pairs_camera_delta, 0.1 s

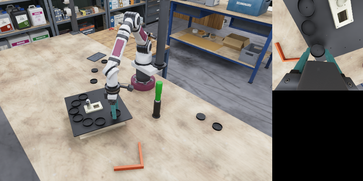R -103 110 979, 2 79 61, 8 -61 79, 51. Camera 810, 1 -79 -61

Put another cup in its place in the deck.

position x=-22 y=+6 z=+7 rotation rx=+0.1 ry=-1.4 rz=+0.1 grip=-5
